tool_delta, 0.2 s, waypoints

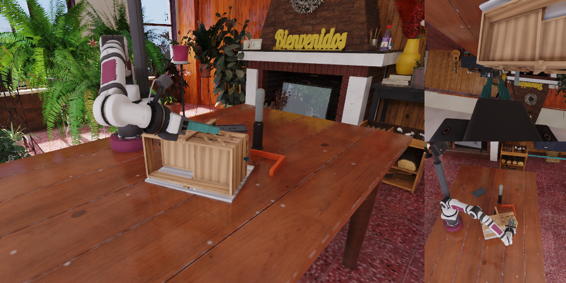R -4 199 604, 76 34 55, -59 1 80, 14. Camera 395, 0 36 93, 100 1 0

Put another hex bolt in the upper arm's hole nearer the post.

R498500500500500499500
